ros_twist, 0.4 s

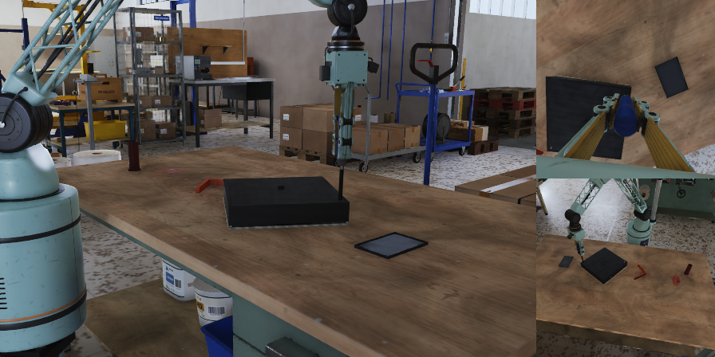R 206 -783 199, 1 0 -100, -96 -27 0, 31. Base. Camera -1141 -808 419, 96 15 -22, 16 -99 0

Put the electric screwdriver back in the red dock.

twist: {linear: {x: 0.042, y: 0.059, z: 0.089}, angular: {x: 0.00, y: 0.00, z: 0.00}}
gripper: {position: 0.000}
cmd_vel: {linear: {x: 0.000, y: 0.000}, angular: {z: 0.000}}
